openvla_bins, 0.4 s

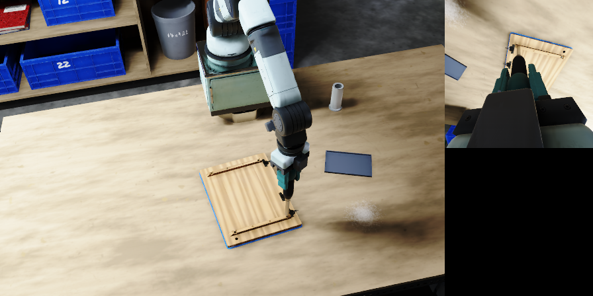R 179 85 1281, 7 70 72, -75 51 -42, 35. Camera 1173, -6 -70 -71

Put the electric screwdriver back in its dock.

139 90 119 128 128 128 69
